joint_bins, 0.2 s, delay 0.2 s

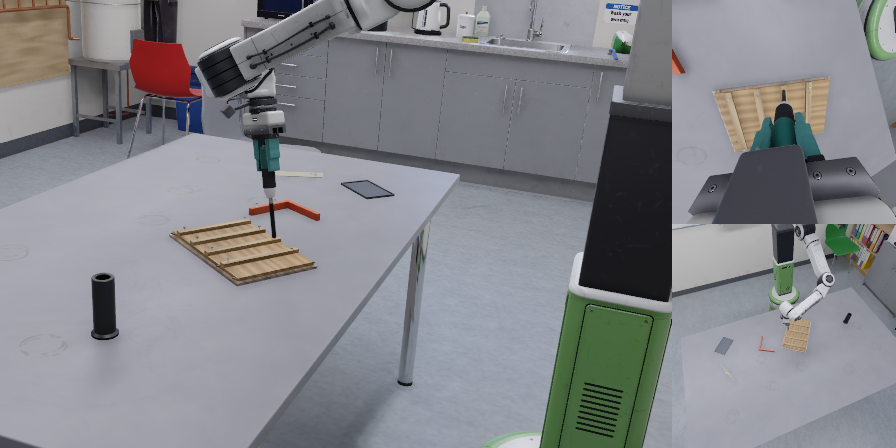R joints -12 60 91 79 -68 -95 48, 694 -259 189, -20 13 -97, -87 44 24, 31. Torso joints 599. Base. Camera -11 1332 682, 30 -89 -34, -94 -34 7

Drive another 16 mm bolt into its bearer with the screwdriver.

144 130 123 98 121 122 142 0 128 128 128 128
